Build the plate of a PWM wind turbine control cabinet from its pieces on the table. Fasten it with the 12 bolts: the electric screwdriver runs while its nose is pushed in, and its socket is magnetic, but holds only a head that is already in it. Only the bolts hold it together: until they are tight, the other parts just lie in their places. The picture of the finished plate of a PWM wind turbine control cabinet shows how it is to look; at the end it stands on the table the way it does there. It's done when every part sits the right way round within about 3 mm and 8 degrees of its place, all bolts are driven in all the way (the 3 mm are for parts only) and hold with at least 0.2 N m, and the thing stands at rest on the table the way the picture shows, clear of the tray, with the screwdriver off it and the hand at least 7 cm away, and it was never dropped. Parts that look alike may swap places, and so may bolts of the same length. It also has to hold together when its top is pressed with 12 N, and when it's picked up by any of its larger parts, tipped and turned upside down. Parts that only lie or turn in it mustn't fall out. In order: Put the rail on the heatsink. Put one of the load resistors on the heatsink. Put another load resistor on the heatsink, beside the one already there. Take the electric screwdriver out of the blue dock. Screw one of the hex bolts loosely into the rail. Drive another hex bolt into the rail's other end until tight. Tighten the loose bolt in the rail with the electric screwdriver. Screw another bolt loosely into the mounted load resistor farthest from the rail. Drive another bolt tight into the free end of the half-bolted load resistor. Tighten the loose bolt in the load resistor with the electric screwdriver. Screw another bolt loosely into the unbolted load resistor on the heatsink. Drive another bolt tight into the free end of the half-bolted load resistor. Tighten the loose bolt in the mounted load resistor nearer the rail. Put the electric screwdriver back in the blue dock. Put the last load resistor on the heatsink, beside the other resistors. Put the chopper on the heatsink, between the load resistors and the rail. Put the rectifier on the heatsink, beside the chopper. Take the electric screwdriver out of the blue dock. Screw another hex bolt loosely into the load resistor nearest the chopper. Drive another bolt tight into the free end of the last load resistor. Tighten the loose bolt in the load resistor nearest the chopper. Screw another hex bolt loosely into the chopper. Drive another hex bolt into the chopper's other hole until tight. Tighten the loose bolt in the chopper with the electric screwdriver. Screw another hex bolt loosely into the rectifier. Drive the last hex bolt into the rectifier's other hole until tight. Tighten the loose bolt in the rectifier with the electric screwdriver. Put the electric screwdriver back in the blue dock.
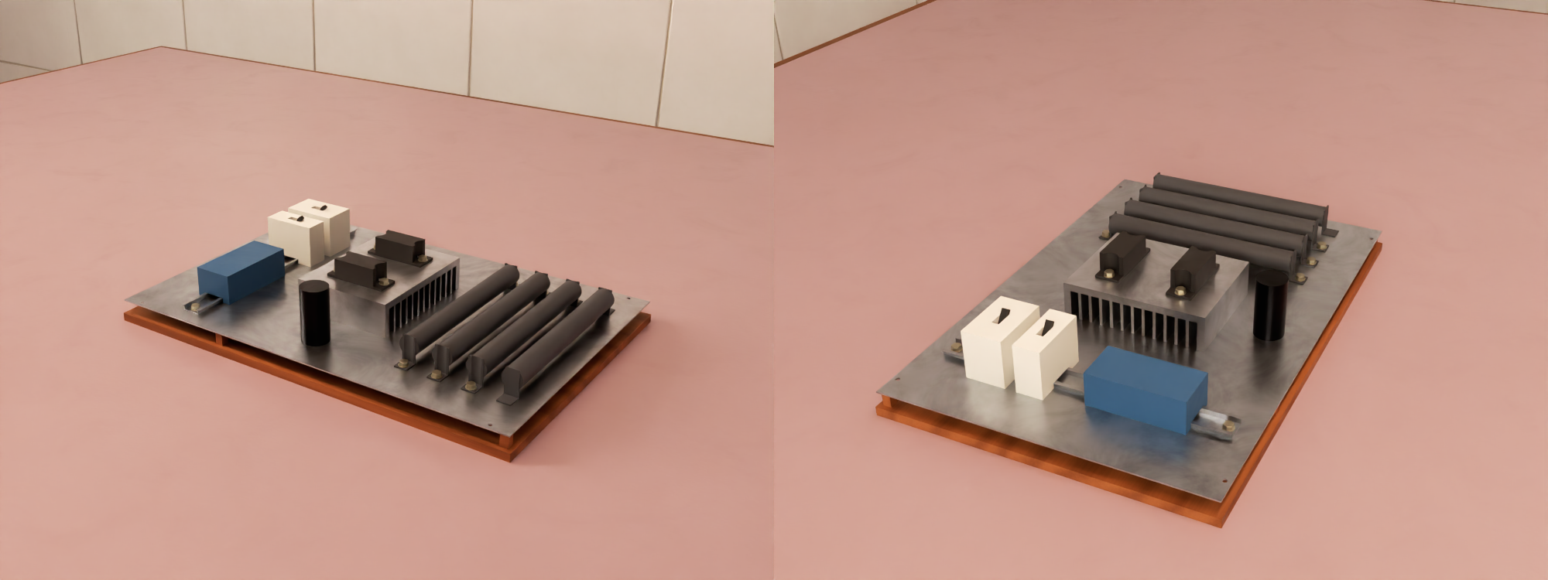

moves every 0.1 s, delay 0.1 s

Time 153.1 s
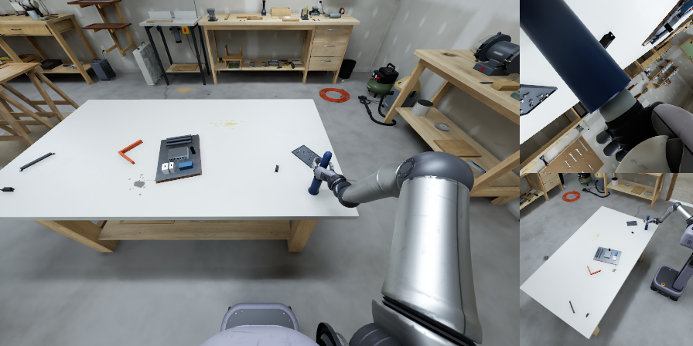C550 R569639378537511592408515535033t513518604i518566605m503561605r490566602e572562297 E500550

Rt500503500m500495500r500495500
Rt500503500m500495500r500494500
Rt500503500m500495500r500494500
Rt500503500m500495500r500494500
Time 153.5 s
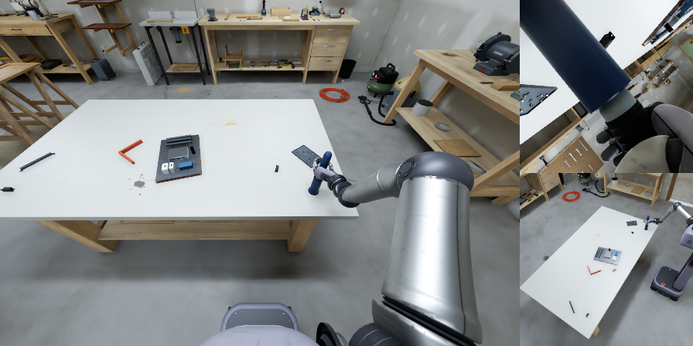C550 R569639378537511592408515535027t513521604i518566605m504555605r490559602e572562297 E500550

Rt500503500m500495500r500494500
Rt500504500m500495500r500494500
Rm500495500r500494500
Rt500503500m500495500r500494500
